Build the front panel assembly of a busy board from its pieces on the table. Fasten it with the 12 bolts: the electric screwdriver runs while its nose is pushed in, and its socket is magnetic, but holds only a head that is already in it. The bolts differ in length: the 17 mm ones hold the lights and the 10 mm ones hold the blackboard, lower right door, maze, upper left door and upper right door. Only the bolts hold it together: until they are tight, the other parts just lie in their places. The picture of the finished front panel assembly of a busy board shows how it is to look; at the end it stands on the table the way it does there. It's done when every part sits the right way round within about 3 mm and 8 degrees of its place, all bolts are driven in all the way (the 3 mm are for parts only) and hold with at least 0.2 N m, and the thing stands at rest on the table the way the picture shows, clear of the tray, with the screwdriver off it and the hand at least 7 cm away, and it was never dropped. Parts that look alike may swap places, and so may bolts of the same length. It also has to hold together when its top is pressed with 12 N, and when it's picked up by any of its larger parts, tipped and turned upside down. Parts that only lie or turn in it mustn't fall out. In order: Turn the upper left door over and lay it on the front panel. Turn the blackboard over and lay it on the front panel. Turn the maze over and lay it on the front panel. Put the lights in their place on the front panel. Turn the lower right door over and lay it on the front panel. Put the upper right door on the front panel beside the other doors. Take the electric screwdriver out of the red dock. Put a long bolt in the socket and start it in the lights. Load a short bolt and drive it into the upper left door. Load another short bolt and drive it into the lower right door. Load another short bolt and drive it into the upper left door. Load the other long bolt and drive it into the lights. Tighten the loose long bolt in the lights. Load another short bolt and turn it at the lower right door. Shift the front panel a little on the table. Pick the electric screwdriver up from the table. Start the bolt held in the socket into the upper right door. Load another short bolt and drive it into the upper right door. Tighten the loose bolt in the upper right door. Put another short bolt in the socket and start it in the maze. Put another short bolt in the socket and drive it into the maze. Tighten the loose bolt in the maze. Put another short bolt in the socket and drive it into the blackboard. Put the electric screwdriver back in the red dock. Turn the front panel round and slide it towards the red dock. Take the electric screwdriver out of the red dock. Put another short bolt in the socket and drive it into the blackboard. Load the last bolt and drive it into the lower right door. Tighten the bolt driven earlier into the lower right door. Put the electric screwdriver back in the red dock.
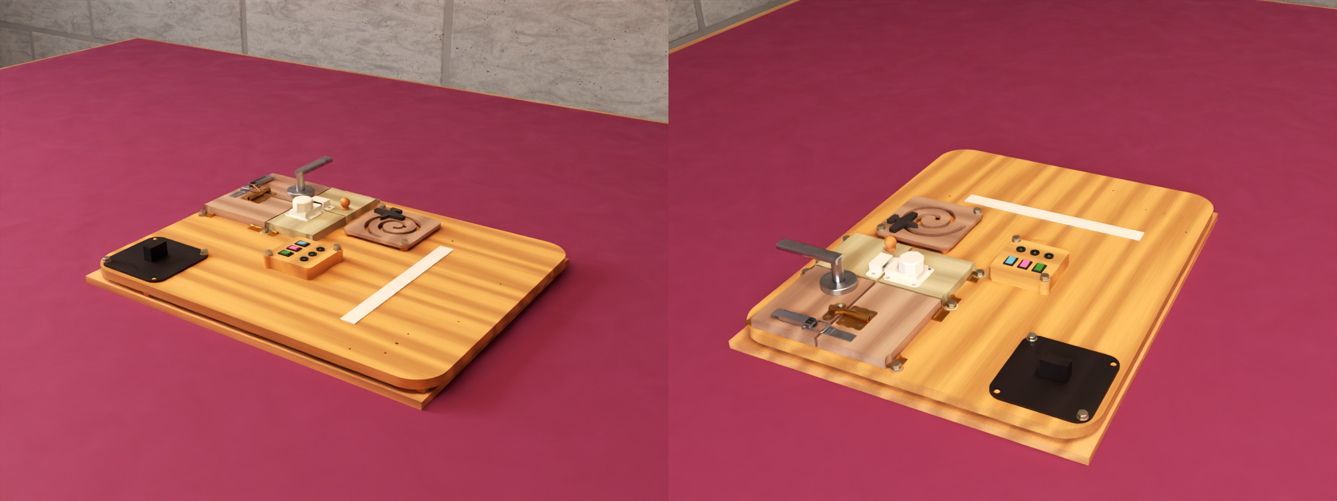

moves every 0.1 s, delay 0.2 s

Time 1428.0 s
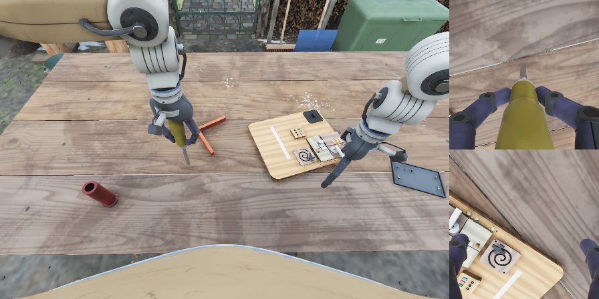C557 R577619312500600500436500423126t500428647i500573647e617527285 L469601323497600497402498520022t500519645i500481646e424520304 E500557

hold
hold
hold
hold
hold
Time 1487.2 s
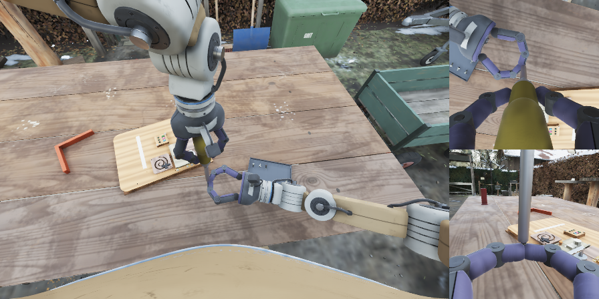C557 R486625303402500520520500598000t500494629i500505630e597595263 L487589303499600497408498461022t500519645i500481646e436501297 E500557

hold
hold
hold
L500499498
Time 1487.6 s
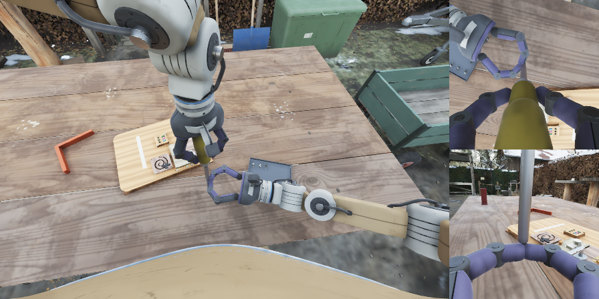C557 R486625303402500520520500598000t500494629i500505630e597595263 L486589303499600496408498461022t500519645i500481646e436501297 E500557

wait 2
L499499499
Ri500497499
L499499499500502499500
L499498499500509499500
L499498499500515500500
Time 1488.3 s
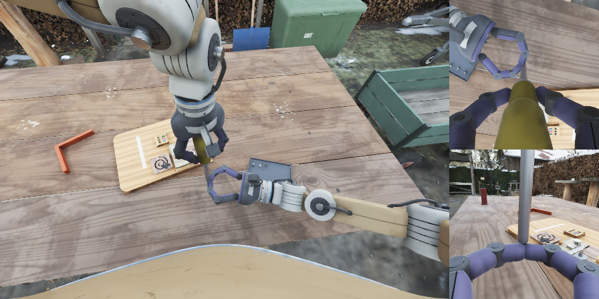C557 R486625303402500520520500598000t500494629i500505630e597595263 L487589303499600497408498461022t500519645i500481646e437501297 E500557

L499498499500517500500
L499498499500518500500
L499498499501518500500
L499499498501518500500
